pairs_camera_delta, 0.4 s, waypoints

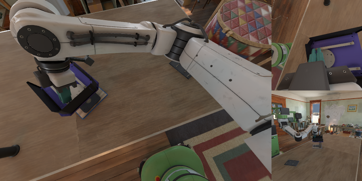R -246 25 342, -26 72 64, -76 -56 32, 6. Base. Head -20 68. Camera 500, 0 -37 -93

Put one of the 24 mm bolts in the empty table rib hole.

position x=+0 y=+2 z=+7 grip=-5 | base forward=+0 left=+0 turn_left=+0.0 | head pan=-0.1 tilt=+0.0
